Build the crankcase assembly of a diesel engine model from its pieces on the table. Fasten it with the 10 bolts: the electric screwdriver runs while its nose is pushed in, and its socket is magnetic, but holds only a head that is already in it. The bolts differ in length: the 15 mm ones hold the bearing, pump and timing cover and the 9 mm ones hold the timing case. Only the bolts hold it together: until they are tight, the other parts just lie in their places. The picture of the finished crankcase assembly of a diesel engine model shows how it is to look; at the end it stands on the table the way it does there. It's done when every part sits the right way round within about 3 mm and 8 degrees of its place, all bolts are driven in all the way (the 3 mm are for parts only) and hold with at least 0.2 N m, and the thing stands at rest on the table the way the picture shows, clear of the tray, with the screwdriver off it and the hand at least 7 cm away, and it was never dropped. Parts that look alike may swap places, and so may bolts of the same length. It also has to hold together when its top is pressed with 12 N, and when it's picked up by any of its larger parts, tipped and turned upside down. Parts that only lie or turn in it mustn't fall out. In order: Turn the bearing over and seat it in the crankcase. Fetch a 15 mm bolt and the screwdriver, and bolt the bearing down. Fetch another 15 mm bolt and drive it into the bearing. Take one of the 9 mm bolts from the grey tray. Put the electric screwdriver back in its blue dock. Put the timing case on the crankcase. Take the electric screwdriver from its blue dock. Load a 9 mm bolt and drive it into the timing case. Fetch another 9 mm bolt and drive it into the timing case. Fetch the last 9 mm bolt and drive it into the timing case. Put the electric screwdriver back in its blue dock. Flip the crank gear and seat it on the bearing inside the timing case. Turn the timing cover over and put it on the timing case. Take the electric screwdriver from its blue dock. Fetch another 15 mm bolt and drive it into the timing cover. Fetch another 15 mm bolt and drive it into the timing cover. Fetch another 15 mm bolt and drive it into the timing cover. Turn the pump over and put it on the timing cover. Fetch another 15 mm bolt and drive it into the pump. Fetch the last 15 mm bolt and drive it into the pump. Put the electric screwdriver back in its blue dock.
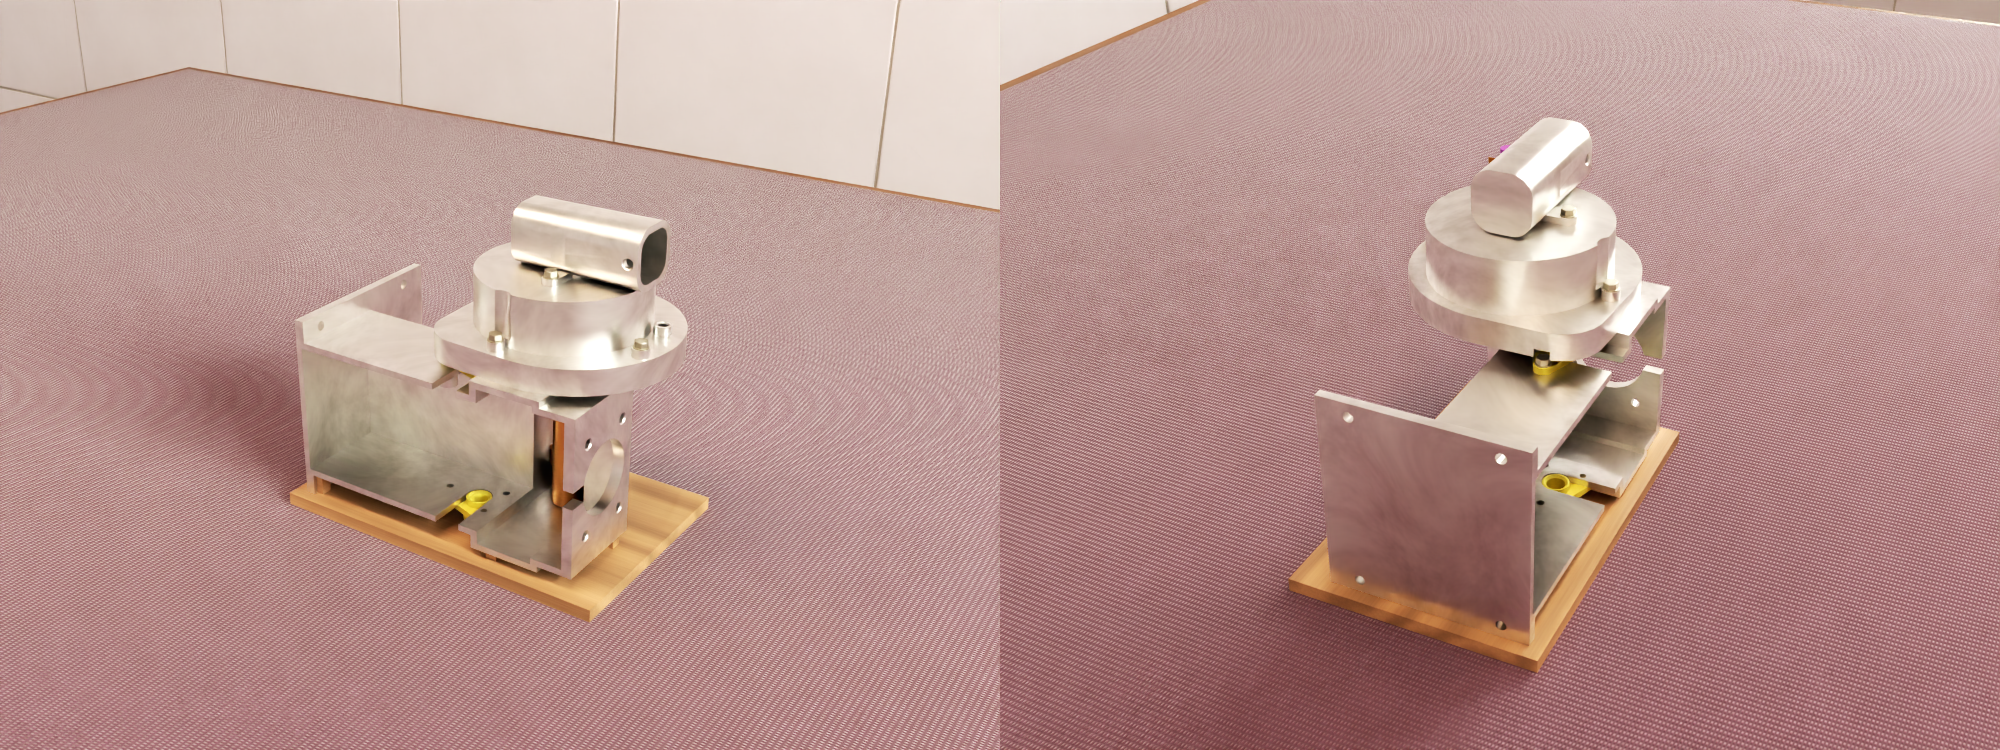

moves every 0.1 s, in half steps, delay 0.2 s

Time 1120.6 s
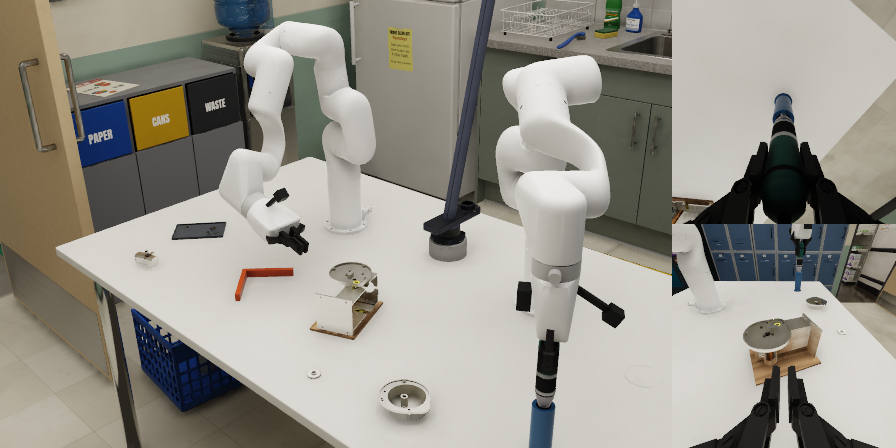C525 R469706664566530431428499431008e477602748 L578689516500600499472499404033e593603619

hold
hold
hold
hold
hold
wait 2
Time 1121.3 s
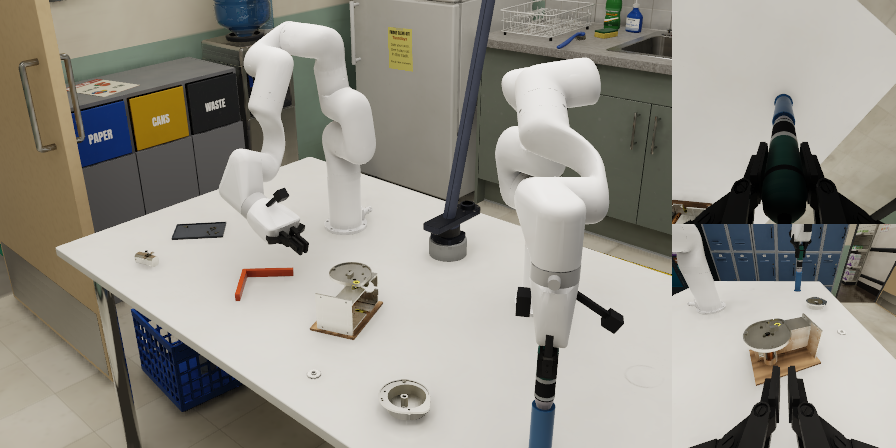C525 R469706664566530431428499431008e477602748 L578691516500600499472499404033e593604619

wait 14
L500500500500500500527
hold
hold
hold
hold
hold
hold
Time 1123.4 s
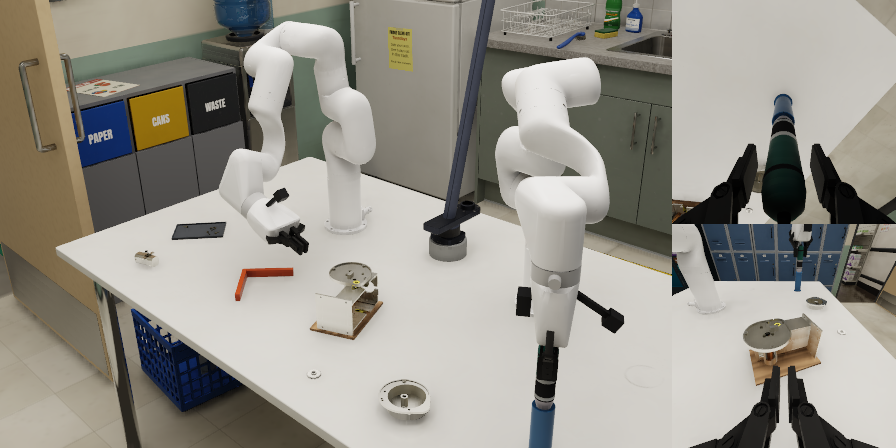C525 R469706664566530431428499431008e477602748 L578690516500600499472499404060e593604619

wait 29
L500498500
L500492500
L500478500
L500464500
L500448500
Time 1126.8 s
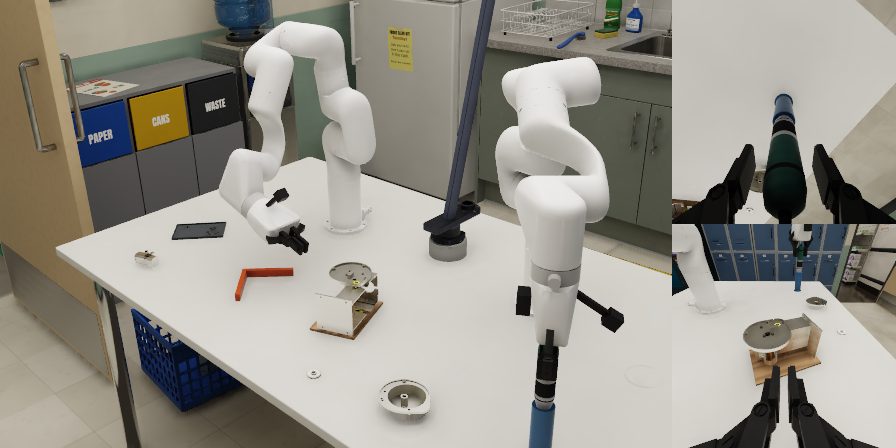C525 R469706664566530431428499431008e477602748 L578689516500600499472499404060e594603619

L498440501500500500462
L491438505
L482448513502498499500
L458464525502496499500
L436478539500494500500
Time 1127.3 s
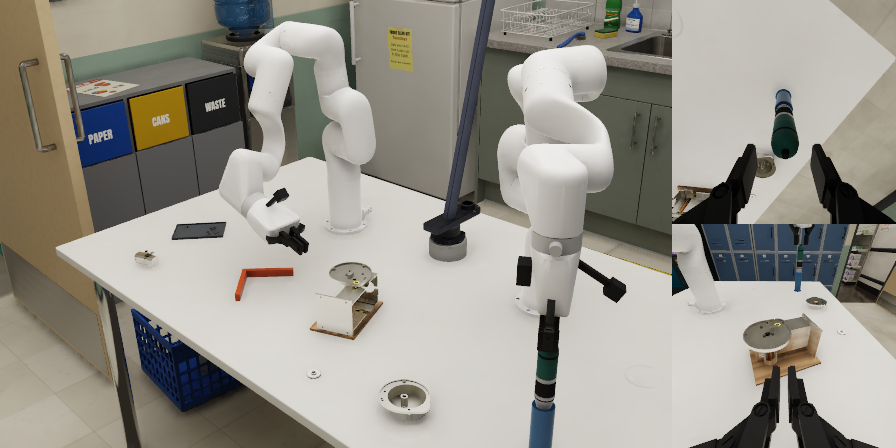C525 R469706664566530431428499431008e477602748 L576675517500600499473499404047e597602622

L420494551502492499500
L412498555502490499500
L406500560500490500500
L409502557500492500500
L409500557500492500500
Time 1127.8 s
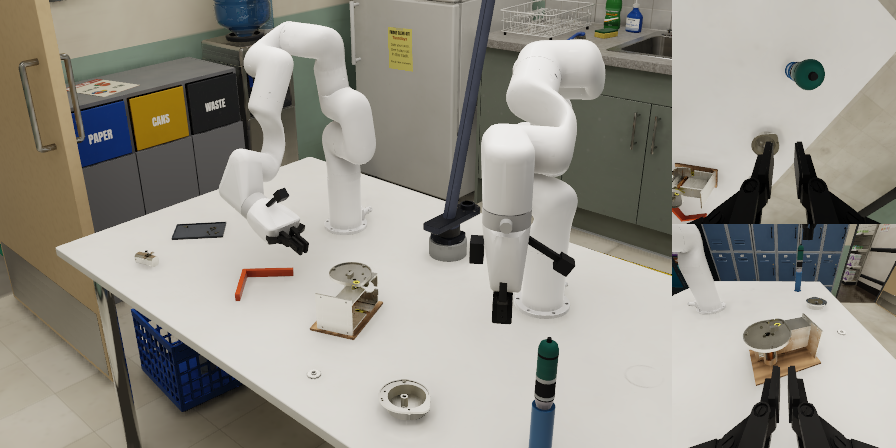C525 R469706664566530431428499431008e477602747 L554672532500600499481499402022e600600628

L406502560502490499500
L406500560500490500500
L408498558501490502500
L406498560501492502500
L411500559500492500500
